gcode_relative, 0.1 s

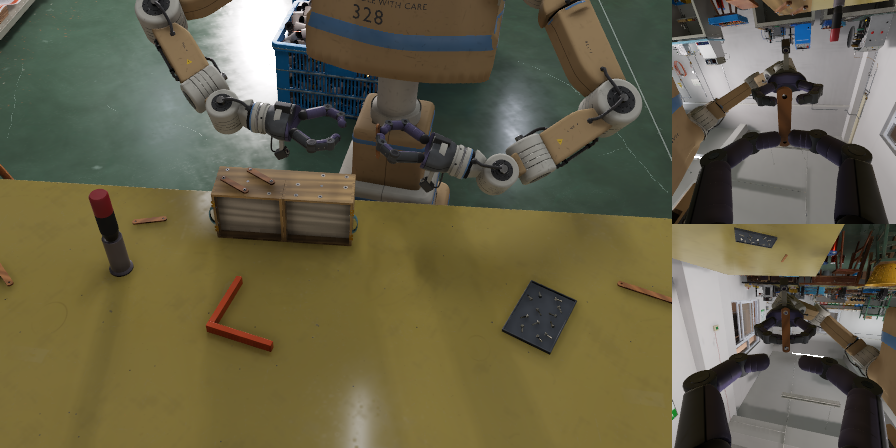R 401 -41 1033, -1 100 -1, -100 -1 0, 29, tips 0 -23 130, 0 23 131. L 396 21 1040, -2 -98 21, 100 -2 3, 7, tips 0 12 130, 0 -11 130. Base. Camera 1387 184 1781, -69 -17 -70, -25 97 1

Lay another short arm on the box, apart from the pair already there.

T1 G91 G1 X0.0 Y6.8 Z0.1 A0.0 B0.0 C0.0 S29.3
T2 G91 G1 X1.1 Y-5.6 Z5.5 A-1.7 B0.4 C-0.2 S0.0
